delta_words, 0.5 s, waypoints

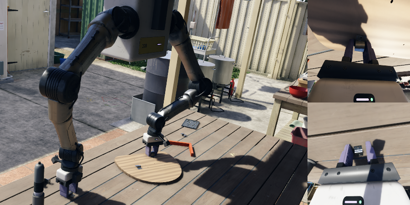R -236 787 1195, 0 100 0, 51 0 86, 36. L 91 776 1604, 0 100 0, -87 0 -49, 28. Base. Camera 801, 4 30 95, 99 -13 0

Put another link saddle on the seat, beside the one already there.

R right 0 close 36 L right 0 tipaway 0 B500500500
